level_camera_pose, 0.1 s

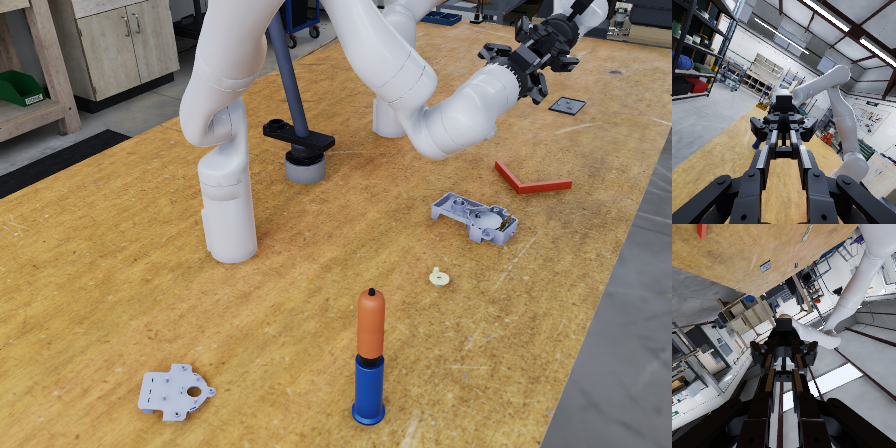R 316 324 966, 55 0 84, -72 -50 48, 17. L 344 323 1007, -55 0 -84, -72 -50 48, 31. Camera 692, -1 56 83, 100 1 0
R579581491555500584428450548017 L586581502445500416428450548031

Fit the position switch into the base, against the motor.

R579581491555500584428450548000 L586581502445500416428450548000
